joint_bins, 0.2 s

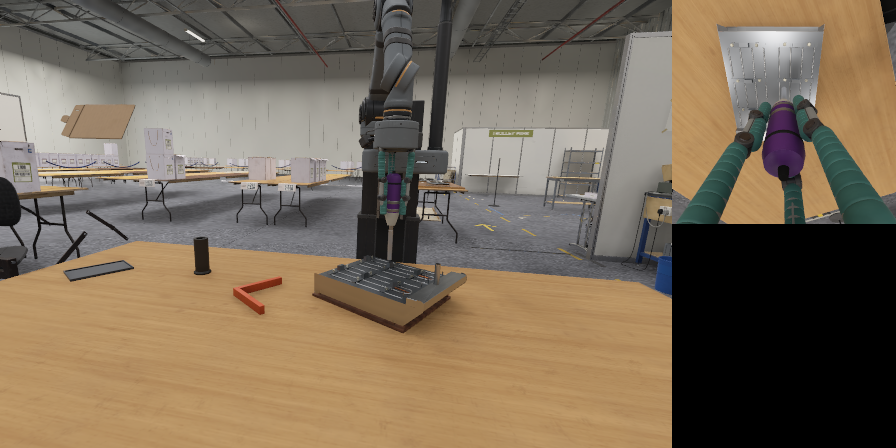R joints 18 -30 30 122 -8 31 -98, 517 20 980, 0 0 -100, -98 -20 0, 36. Torso joints 860. Base. Camera 1294 29 1086, -97 -18 -19, -19 98 2

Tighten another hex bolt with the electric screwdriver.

131 127 130 134 130 119 128 1 128 128 128 128
